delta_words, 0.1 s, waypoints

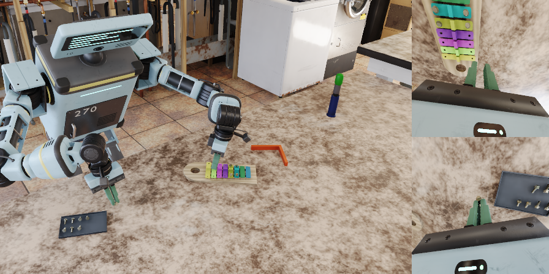R -279 846 960, 21 98 -1, -82 17 -54, 4. L 56 819 1140, -18 98 0, -20 -3 -98, 16. Base. Camera 915, 1 53 85, 100 -3 0

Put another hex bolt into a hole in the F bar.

R right 38 up 13 away 32 tipnear 5 ccw 15 tipright 8 close 4 L left 40 up 19 near 18 tipnear 1 cw 5 tipleft 6 B500499500
